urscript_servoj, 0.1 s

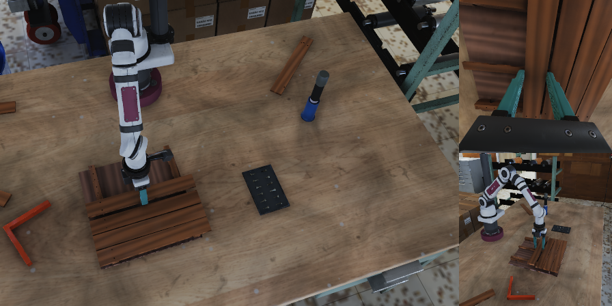R joints 10 41 99 -12 46 66, 417 -75 57, 0 0 -100, 100 4 0, 41. Camera 1003 -117 1210, -47 24 -85, 32 94 8
servoj([0.1746, 0.7219, 1.7227, -0.2172, 0.8062, 1.1515])
rq_move(124)

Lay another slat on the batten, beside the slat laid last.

servoj([0.1733, 0.7427, 1.7038, -0.2154, 0.8014, 1.1537])
rq_move(146)
